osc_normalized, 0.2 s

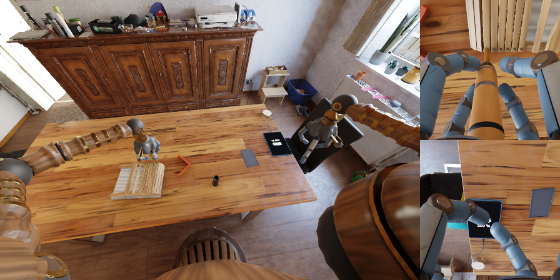R 518 -632 318, 0 -1 -100, 70 71 0, 9, tips 0 -15 163, 146 0 158, 0 14 163, -146 0 158. L 670 288 177, 5 2 -100, -63 77 -1, 45, tips 0 32 179, 33 0 179, 0 -32 179, -32 0 179. Base. Camera 110 -13 991, 61 -9 -79, -14 -99 0

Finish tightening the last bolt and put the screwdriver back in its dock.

[0.000, 0.000, 0.000, 0.000, 0.000, 0.000, 0.90, 0.000, 0.000, 0.000, 0.000, 0.000, 0.000, 0.000, 0.000, 0.000, 0.000, 0.000, 0.000, -0.005, -0.002, 0.000, -0.018, 0.027, 0.000, 0.54, 0.000, 0.000, 0.000, 0.000, 0.000, 0.000, 0.000, 0.000, 0.000, 0.000, 0.000, 0.000, 0.000, 0.000, 0.000]
